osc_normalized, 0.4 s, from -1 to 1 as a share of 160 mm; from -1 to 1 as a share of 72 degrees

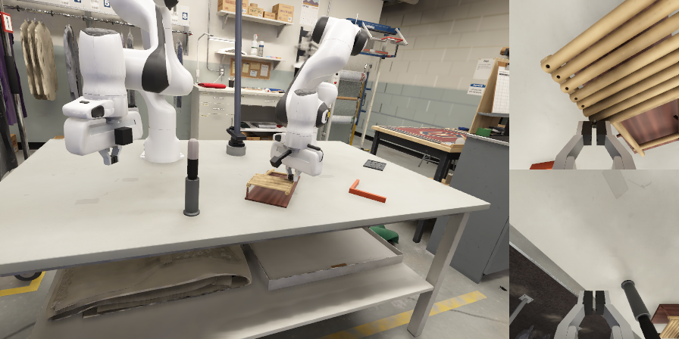R 577 -506 171, 0 1 -100, -80 60 1, 3. L 529 35 81, 1 0 -100, -94 -35 -1, 5. Camera 1292 -425 406, -87 36 -33, 35 93 10

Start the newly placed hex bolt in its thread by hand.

[0.000, 0.000, 0.000, 0.000, 0.000, 0.000, 0.84, 0.000, 0.001, -0.015, 0.000, 0.000, 0.000, 0.52]
